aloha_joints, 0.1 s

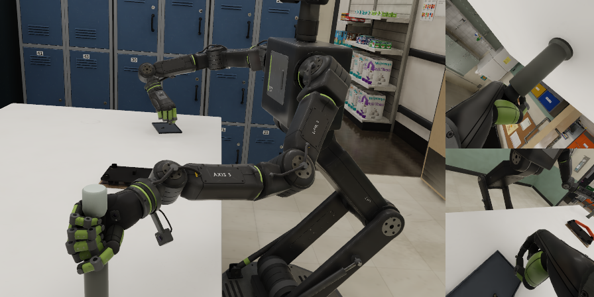R joints 72 65 -85 73 119 -98 -106, 383 -402 40, -16 -7 -98, -44 90 0, 0, tips 18 40 106, 19 53 108, 7 45 64, -10 42 58, -22 41 52. L joints 38 43 -8 57 -20 -33 -38, 609 698 139, 16 98 -7, -97 17 19, 0, tips 35 -61 104, 20 -37 71, 5 -38 72, -10 -33 70, -23 -34 69. Torso joints 343. Base. Camera 553 1269 507, -22 -92 -31, -98 21 7
[0.660, 0.742, -0.142, 1.002, -0.342, -0.568, -0.658, 0.00, 0.035, -0.061, 0.104, 0.020, -0.037, 0.071, 0.005, -0.038, 0.072, -0.010, -0.033, 0.070, -0.023, -0.034, 0.069, 1.263, 1.132, -1.486, 1.279, 2.068, -1.706, -1.846, 0.00, 0.018, 0.040, 0.106, 0.019, 0.053, 0.108, 0.007, 0.045, 0.064, -0.010, 0.042, 0.058, -0.022, 0.041, 0.052, 0.343, 0.000, 0.000, 0.000]

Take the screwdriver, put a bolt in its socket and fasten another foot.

[0.670, 0.768, -0.154, 1.045, -0.277, -0.607, -0.700, 0.00, 0.035, -0.064, 0.102, 0.021, -0.043, 0.060, 0.006, -0.043, 0.059, -0.011, -0.042, 0.054, -0.022, -0.041, 0.049, 1.263, 1.134, -1.486, 1.281, 2.068, -1.704, -1.846, 0.00, 0.018, 0.044, 0.104, 0.020, 0.050, 0.105, 0.007, 0.045, 0.064, -0.010, 0.042, 0.058, -0.021, 0.041, 0.053, 0.343, 0.000, 0.000, 0.000]
